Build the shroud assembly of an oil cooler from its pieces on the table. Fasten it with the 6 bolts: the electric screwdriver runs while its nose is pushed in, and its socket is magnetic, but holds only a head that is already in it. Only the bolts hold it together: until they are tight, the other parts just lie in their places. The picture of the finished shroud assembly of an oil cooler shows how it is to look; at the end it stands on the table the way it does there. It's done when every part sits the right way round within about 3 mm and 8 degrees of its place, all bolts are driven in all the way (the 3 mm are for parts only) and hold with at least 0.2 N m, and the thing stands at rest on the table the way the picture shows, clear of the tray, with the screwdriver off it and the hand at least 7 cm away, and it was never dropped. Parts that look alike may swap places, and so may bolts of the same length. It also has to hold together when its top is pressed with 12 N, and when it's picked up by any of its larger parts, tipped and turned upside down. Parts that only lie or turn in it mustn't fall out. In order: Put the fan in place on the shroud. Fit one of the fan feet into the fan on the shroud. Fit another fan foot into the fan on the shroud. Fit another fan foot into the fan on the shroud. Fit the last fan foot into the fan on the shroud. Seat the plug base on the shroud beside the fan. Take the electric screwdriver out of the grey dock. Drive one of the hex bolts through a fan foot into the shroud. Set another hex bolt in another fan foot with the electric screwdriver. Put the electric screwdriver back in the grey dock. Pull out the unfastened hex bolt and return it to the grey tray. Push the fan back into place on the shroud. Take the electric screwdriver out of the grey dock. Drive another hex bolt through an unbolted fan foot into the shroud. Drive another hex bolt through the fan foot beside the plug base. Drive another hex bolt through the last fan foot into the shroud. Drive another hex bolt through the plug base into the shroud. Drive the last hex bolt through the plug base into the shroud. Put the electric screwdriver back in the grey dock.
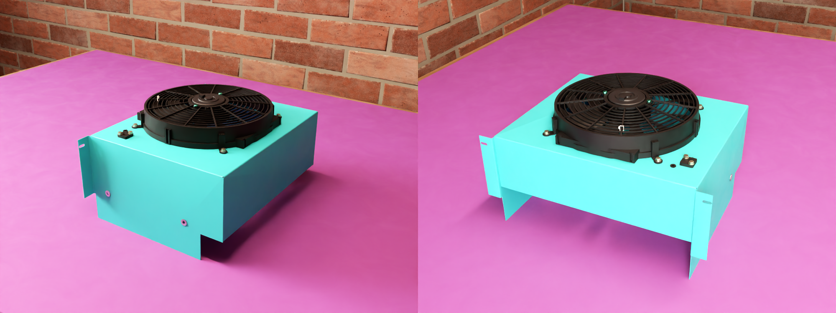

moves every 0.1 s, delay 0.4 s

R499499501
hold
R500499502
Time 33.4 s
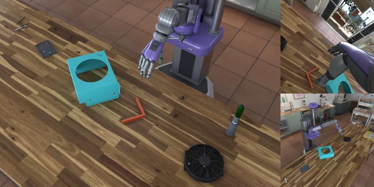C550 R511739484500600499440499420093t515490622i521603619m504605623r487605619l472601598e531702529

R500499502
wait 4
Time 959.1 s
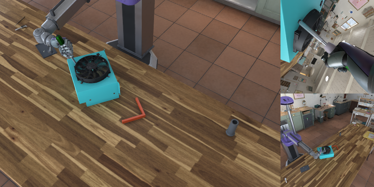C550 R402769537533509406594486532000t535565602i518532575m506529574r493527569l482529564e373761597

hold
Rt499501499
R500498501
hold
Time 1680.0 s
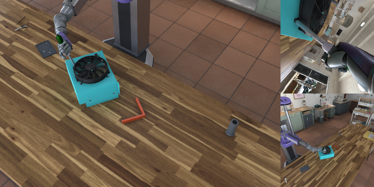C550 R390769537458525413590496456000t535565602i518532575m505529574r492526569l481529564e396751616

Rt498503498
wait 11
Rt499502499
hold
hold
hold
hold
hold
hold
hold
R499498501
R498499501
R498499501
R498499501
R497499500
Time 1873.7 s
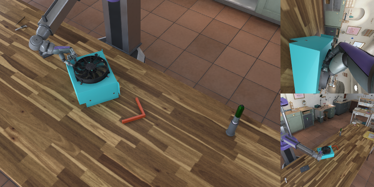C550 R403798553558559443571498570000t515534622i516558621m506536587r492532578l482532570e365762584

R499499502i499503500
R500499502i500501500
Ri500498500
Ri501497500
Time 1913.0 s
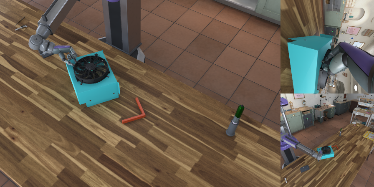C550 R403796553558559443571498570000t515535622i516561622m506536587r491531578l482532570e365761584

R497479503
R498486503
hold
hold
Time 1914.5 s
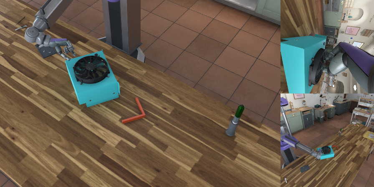C550 R401785555558559443571498570026t515518625i515580623m506536587r491531578l482532570e363751586

hold
hold
hold
hold
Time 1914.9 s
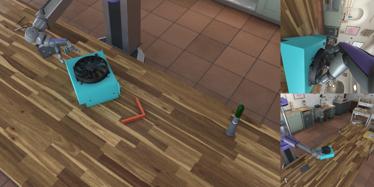C550 R401785555558559443571498570064t515491622i516603619m506536587r491531578l482532570e363751586

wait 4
R500499501500501499500t500502500i500498501
R500499502500505498500t500506500i499495502
R500499502500509496500t500509500i499492502
R501499502500513493500t500510500i499491502
R502500501500516492500t500509499i500491501
R502500501500517491500t500510492i500491495
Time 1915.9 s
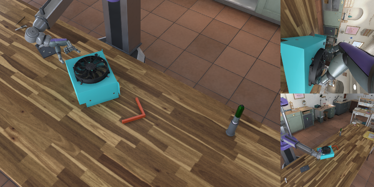C550 R401785555557558442573497568061t515493622i516601619m506536587r491531578l482532570e363752587

R502499502500517491500t500511487i500491490
R502500502500518491500t501509487i501491485
R502500502500518491500t502509491i502490489
R502499502500517490500t501509494i502490494
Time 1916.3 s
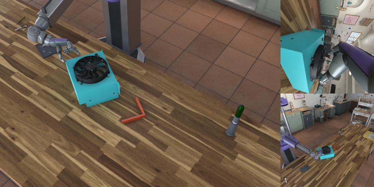C550 R401785554549553431585488551042t515506620i515589620m506536587r491531578l482532570e364756596

R502499502501517490500t501510496i501490498
R502500501501517491500t501510498i501491499
R502500501501517491500t501511499i501490499
R502500501501517490500i501495500
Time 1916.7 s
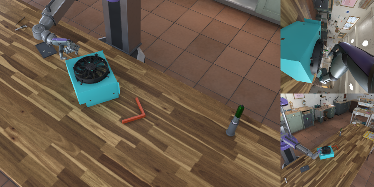C550 R402785554537547420593476529023t517518606i516576606m506536587r491531578l482532570e367761607

R502500502500516490500t500505500i501495500
R502499502501516490500t499496499i500498499m500500499r500500499l501500500
R502499501501517491500t500498498i501494497m500499497r500499496l501499497
R502499501501517491500t500502498i501492496m500498496l501499496
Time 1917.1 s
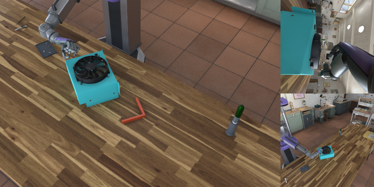C550 R402786553523545414592462505005t518531604i518565605m506536587r491531578l482532570e374766616

R502500501502516490500m500498496r500499496l501499496
R502500501502516490500t501505499m500498496r500499496l502499496
R502500501502516490500t500501501i499506503m500501503r500501503l500501502
R502499501502516490500t500499502m500501503r500501503l499501503
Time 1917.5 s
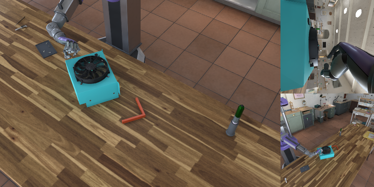C550 R402786553508545411585450483002t517531603i519559603m507535584r491531576l482532568e382769624

R502499501503516490500l499500504
R501499501504516490500m500501502r500500501l500501504
R501498501504516490500r500500501
R500498500505516490500m500501502l500501502
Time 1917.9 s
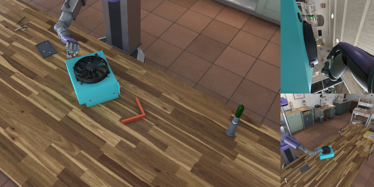C550 R403786553495548412570439463000t518534603i519561604m507535584r492531577l483532567e391770629

R501498500506516491500
R501499500507515492500
R502500500508515492500
R502500500510514492500
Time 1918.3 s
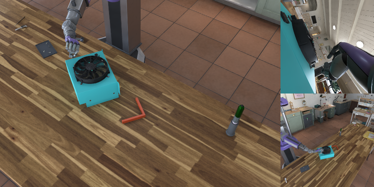C550 R403787553483555418549433445001t518533604i518563605m507535586r492531578l482532570e400769632

R502500500511514493500
R500499499510515493500
R499498499510515493500
R498498499510515493500
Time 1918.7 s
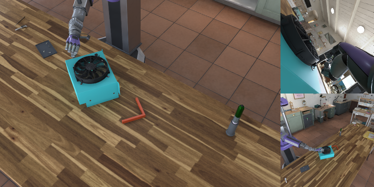C550 R403788553475567430527436428001t518533604i518563605m507536587r491531578l482532570e409764632

R499498500509515493500
R499500500509515492500
R500501500510513491500
R500502499510512490500
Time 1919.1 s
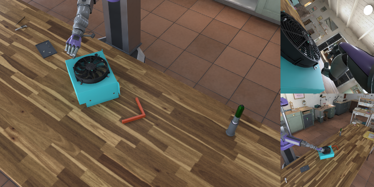C550 R403789552470579447504446416001t518533604i518563605m507536587r491531578l482532570e416758627

R500503499510512489500
R499504500510511488500
R498504500510510487500
R498503499510509486500
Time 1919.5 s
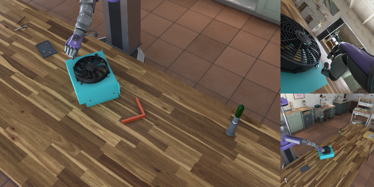C550 R403790553472589465480459411001t518533604i518563605m507536587r491531578l482532570e420752621

R498504499510509486500
R498506499510508486500
R498506500510508487500
R498506500509507490500
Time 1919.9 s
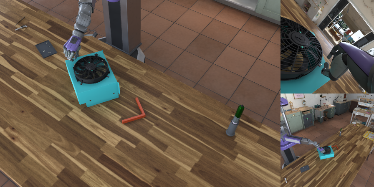C550 R403792553486597481461477411001t518533604i518563605m507536587r491531578l482532570e419747613

R499504501507505493500
R499501501503502496500
R499499501
hold
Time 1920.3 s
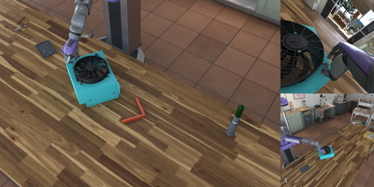C550 R403796553503600496448498414001t518533604i518563605m507536587r491531578l482532570e415745605

R500499501500500500500
hold
hold
hold
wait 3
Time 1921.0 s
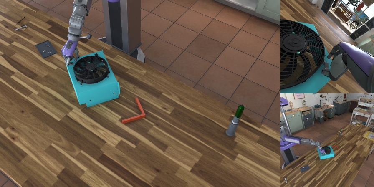C550 R403796553506600499447502415001t518533604i518563605m507536587r491531578l482532570e414744604

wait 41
R499500501
R500505501499500500500
R500508501499500501500
R500508501499500501500
R500506501
R500504501
R500503501
hold
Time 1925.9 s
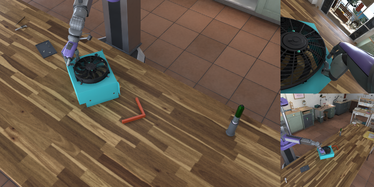C550 R403799553505600498447501415001t518533604i518563605m507536587r491531578l482532570e414747604

hold
hold
hold
hold
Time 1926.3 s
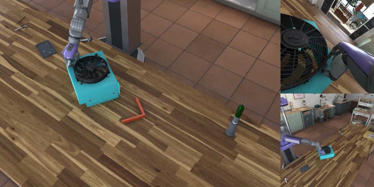C550 R403801553505600498447501415001t518533604i518563605m507536587r491531578l482532570e415749604

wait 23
Rt500501500i500499500
R499499501t500504500i501496499
R499499500t500503499i500497499m500500499r500500499l500500499
Rt500505498i500496498m500499497r500499496l501499497
Rt501506497i501495497m500498496l502499496
Rm500498496r500499496l502499496
Rt500498501i500502502m500500499r500500499l501500499
Rt499496502m500502504r500501503l499500503
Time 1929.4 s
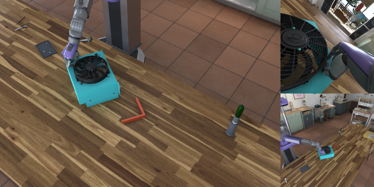C550 R403801552505600498447501415000t518536603i519559604m507535585r492531577l482532569e414749604

Rt499496503i499503502l499500503
hold
Rt500500501l500501502
Rt500501500
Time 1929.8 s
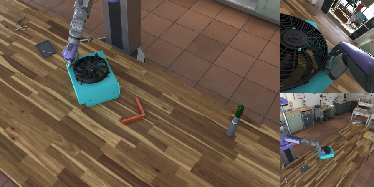C550 R403801552505600497447501415000t518538603i519558604m507535584r492531575l483531567e414749604

hold
Rl500501501
hold
hold
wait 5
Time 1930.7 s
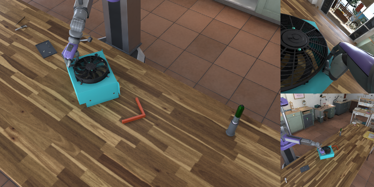C550 R403801552505600498447501415000t518537604i519559604m507536587r492531578l482532570e414749604

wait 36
Rt500501500i500498500
Rt500505500i501495499
R499499502
Rt500500499i501495498
R499499501t500500498i500498499m500500499
Rt500502497i500497498m500499497r500499496l501499497
Ri500498499m500498496l501499496
Rt501504499i501497499m500498496r500499496
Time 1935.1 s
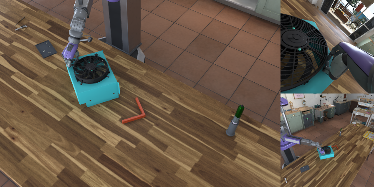C550 R403801553505600497447501415000t517539605i519556604m507536587r492531578l482532570e414749604

Rm500498496r500499496l501499497
Rm500499496r500499496l501500497
Rr500499496
Ri500497498m500500497r500500496l500500498
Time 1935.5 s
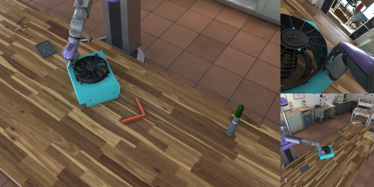C550 R403801553505600498447501415000t517539603i520554602m507535583r492531575l483531567e414748604

hold
hold
Rt500503499i501496498m500500499
Rt500504498m500500498r500500498l501500499
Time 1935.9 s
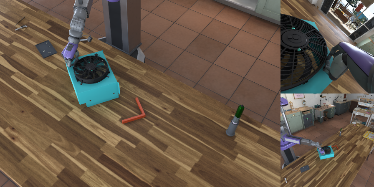C550 R403801553505600497447501415000t518540603i520554603m507533579r492530571l483531564e414748604

Ri501495497m500499497r500500496l501500498
Rm500499496l501500497
Rt500505498m500500496r500500496
Rm500500497l501500498
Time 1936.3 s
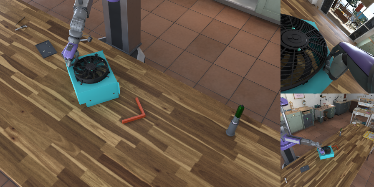C550 R403801553505600497447501415000t518541603i520554603m507533577r492530569l483531563e414748604

Rm500500497r500499497l500500498
hold
hold
hold
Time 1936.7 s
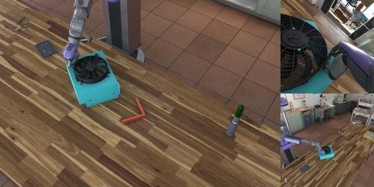C550 R403801553505600497447501415000t518541603i520554603m507533573r492530565l483531559e414748604

hold
hold
Ri501494496
hold
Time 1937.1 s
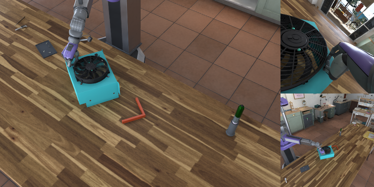C550 R403801553505600497447501415000t518541603i520554603m507533570r492529563l483531557e414748604

hold
Rl501500500
hold
hold
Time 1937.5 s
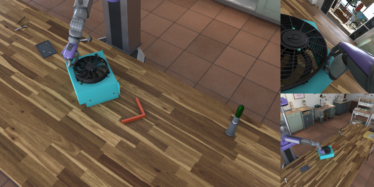C550 R403801553505600497447501415000t518541603i520554603m507533570r492529563l483531557e414748604

hold
hold
hold
hold
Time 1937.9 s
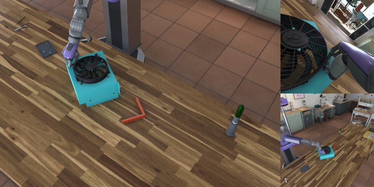C550 R403801553505600497447501415000t518541603i521554603m507533570r492529563l483531557e414748604

hold
hold
hold
Rt501505498
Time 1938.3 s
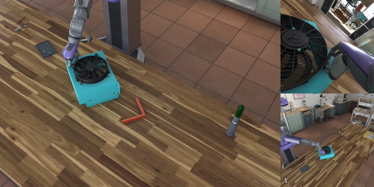C550 R403801553505600497447501415000t518541603i521554603m507533570r492529563l483531557e414748604

hold
hold
hold
hold
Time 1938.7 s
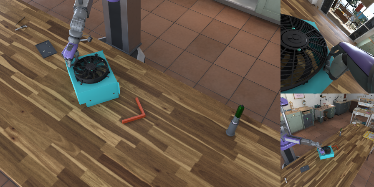C550 R403801553505600497447501415000t518541603i521554603m507533570r492529563l483531557e414748604

hold
hold
hold
hold
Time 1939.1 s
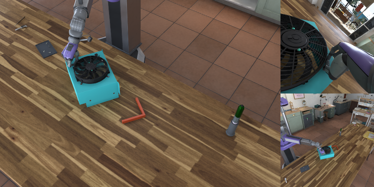C550 R403801553505600497447501415000t519541603i521554603m507533570r492529563l483531557e414748604

R500499501
hold
hold
hold
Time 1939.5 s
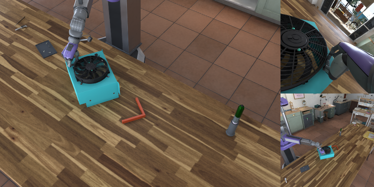C550 R403801553505600497447501415000t519541603i521554603m507533570r492529563l483531557e414748604

R499499501
hold
hold
hold
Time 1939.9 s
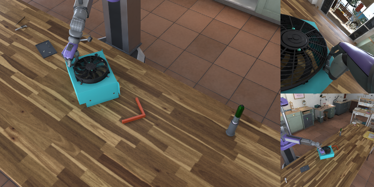C550 R403801553505600498447501415000t519541603i521554603m507533570r492529563l483531557e414748604

hold
R500498501
hold
Rt500505497
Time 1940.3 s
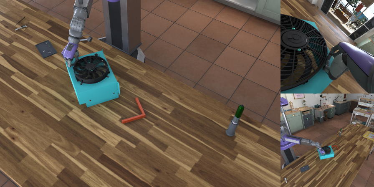C550 R403801553505600497447501415000t519541603i521554603m507533570r492529563l483531557e414748604

hold
hold
hold
hold
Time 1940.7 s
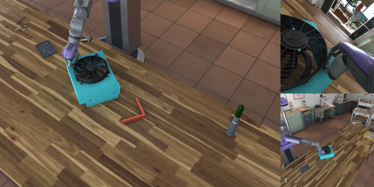C550 R403800553505600498447501415000t519541603i521554603m507533570r492529563l483531557e414748604

R499498501
hold
R500497501
hold
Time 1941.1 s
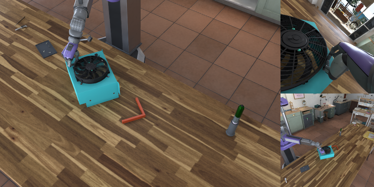C550 R403800553505600498447501415000t519541603i521554603m507533570r492529563l483531557e414748604

hold
Rt500506496
hold
hold
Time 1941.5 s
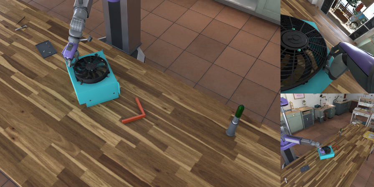C550 R403800552505600498447501415000t519540604i521554603m507533570r492529563l483531557e414748604

hold
Ri500495497
R499497501
hold
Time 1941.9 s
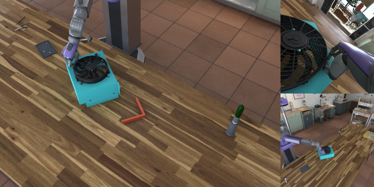C550 R403800552505600498447501415000t519540604i521554603m507533570r492529563l483531557e414748604

hold
Rt499504497i500497498
Rt499505497i500498499m500500503r499501501l500500502
Rm500500504r499501503l500500504
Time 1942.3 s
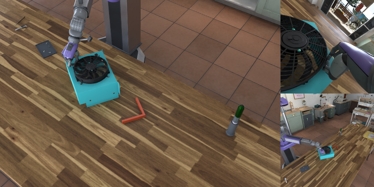C550 R403800552505600498447501415000t519540604i520554603m507533570r492529563l483531557e414748604

Rm500501505r499501504
R500497501r500500503l501500503
R500499501m500501502
Rm500500502l501500502
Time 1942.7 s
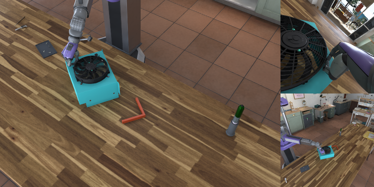C550 R403800552505600497447501415000t518540605i520552602m507533572r492529564l483531558e414748604

hold
hold
Rl500501501
hold
